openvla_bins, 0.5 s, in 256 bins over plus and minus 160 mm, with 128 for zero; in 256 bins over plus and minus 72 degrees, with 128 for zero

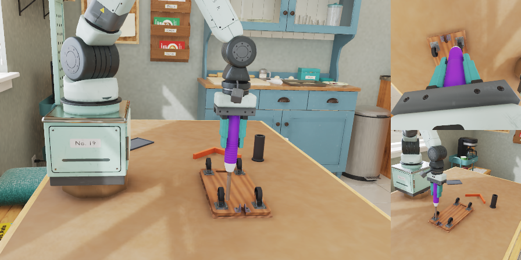R 91 30 884, -4 97 25, -99 -2 -12, 32. Camera 453, 4 -96 -26

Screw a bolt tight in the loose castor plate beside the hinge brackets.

128 124 127 128 128 128 1
